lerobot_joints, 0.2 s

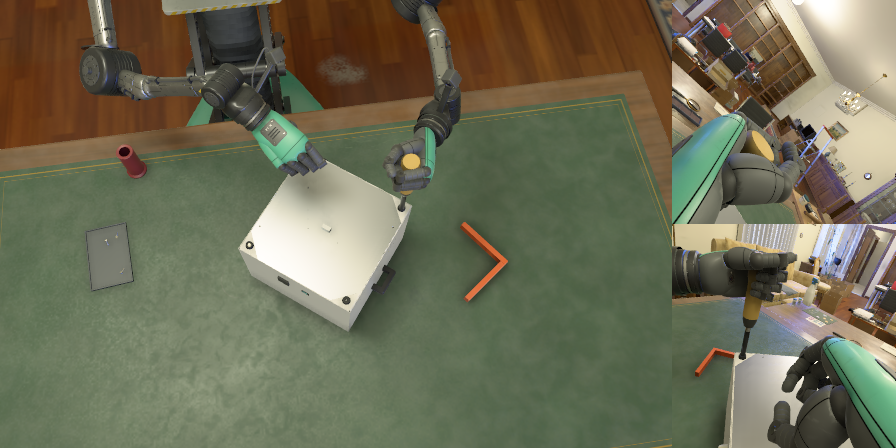R joints 68 5 -50 86 43 -62 39, 570 168 286, 5 49 -87, 86 42 28, 3, tips 17 34 107, 18 60 108, 7 44 74, -10 40 66, -21 39 59. L joints 50 50 -27 78 138 -31 13, 669 262 386, 25 -96 10, -96 -26 -10, 0, tips 36 -63 103, 20 -36 70, 6 -34 69, -9 -33 63, -22 -32 59. Torso joints 244. Base. Camera 1094 133 1296, -36 5 -93, 14 99 0
{"right_j1.pos": 68.0, "right_j2.pos": 5.5, "right_j3.pos": -50.4, "right_j4.pos": 86.1, "right_j5.pos": 42.6, "right_j6.pos": -61.8, "right_j7.pos": 39.3, "right_grip.pos": 3, "right_thumb_x.pos": 17.4, "right_thumb_y.pos": 34.0, "right_thumb_z.pos": 106.5, "right_index_x.pos": 18.2, "right_index_y.pos": 59.9, "right_index_z.pos": 108.2, "right_middle_x.pos": 6.7, "right_middle_y.pos": 43.6, "right_middle_z.pos": 74.0, "right_ring_x.pos": -9.7, "right_ring_y.pos": 40.4, "right_ring_z.pos": 65.7, "right_little_x.pos": -21.5, "right_little_y.pos": 39.2, "right_little_z.pos": 59.2, "left_j1.pos": 50.2, "left_j2.pos": 50.0, "left_j3.pos": -26.8, "left_j4.pos": 77.7, "left_j5.pos": 137.7, "left_j6.pos": -31.1, "left_j7.pos": 13.3, "left_grip.pos": 0, "left_thumb_x.pos": 35.9, "left_thumb_y.pos": -63.1, "left_thumb_z.pos": 102.5, "left_index_x.pos": 19.7, "left_index_y.pos": -35.7, "left_index_z.pos": 70.0, "left_middle_x.pos": 5.5, "left_middle_y.pos": -34.5, "left_middle_z.pos": 69.4, "left_ring_x.pos": -9.3, "left_ring_y.pos": -33.0, "left_ring_z.pos": 62.5, "left_little_x.pos": -21.6, "left_little_y.pos": -31.9, "left_little_z.pos": 59.2, "t1.pos": 244.1, "forward.pos": 0.0, "left.pos": 0.0, "turn_left.pos": 0.0}

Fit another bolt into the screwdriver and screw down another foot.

{"right_j1.pos": 68.1, "right_j2.pos": 5.4, "right_j3.pos": -50.4, "right_j4.pos": 85.9, "right_j5.pos": 42.6, "right_j6.pos": -61.8, "right_j7.pos": 39.3, "right_grip.pos": 2, "right_thumb_x.pos": 17.5, "right_thumb_y.pos": 34.0, "right_thumb_z.pos": 106.5, "right_index_x.pos": 18.2, "right_index_y.pos": 59.7, "right_index_z.pos": 108.1, "right_middle_x.pos": 6.6, "right_middle_y.pos": 43.7, "right_middle_z.pos": 74.2, "right_ring_x.pos": -9.7, "right_ring_y.pos": 40.4, "right_ring_z.pos": 65.8, "right_little_x.pos": -21.4, "right_little_y.pos": 39.2, "right_little_z.pos": 59.3, "left_j1.pos": 49.6, "left_j2.pos": 49.9, "left_j3.pos": -26.6, "left_j4.pos": 77.7, "left_j5.pos": 138.0, "left_j6.pos": -30.9, "left_j7.pos": 13.4, "left_grip.pos": 0, "left_thumb_x.pos": 34.6, "left_thumb_y.pos": -65.2, "left_thumb_z.pos": 101.5, "left_index_x.pos": 21.6, "left_index_y.pos": -43.6, "left_index_z.pos": 57.1, "left_middle_x.pos": 5.1, "left_middle_y.pos": -45.4, "left_middle_z.pos": 61.3, "left_ring_x.pos": -10.2, "left_ring_y.pos": -41.1, "left_ring_z.pos": 54.6, "left_little_x.pos": -22.1, "left_little_y.pos": -40.9, "left_little_z.pos": 49.2, "t1.pos": 243.9, "forward.pos": 0.0, "left.pos": 0.0, "turn_left.pos": 0.0}
